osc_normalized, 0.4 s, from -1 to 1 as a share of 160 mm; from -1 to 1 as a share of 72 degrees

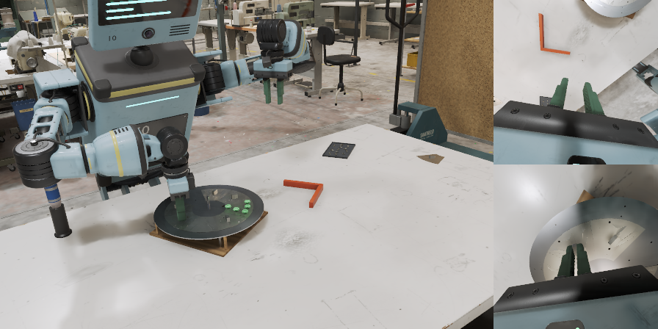R 463 -68 66, 0 0 -100, -95 30 0, 7. L 348 331 287, 1 0 -100, -87 -50 -1, 30. Base. Camera 1451 -445 645, -79 47 -39, 53 84 -6

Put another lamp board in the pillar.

[0.000, -0.001, -0.007, 0.000, 0.000, 0.000, 0.69, 0.000, 0.000, 0.000, 0.000, 0.000, 0.000, 0.46, 0.000, 0.000, 0.000]
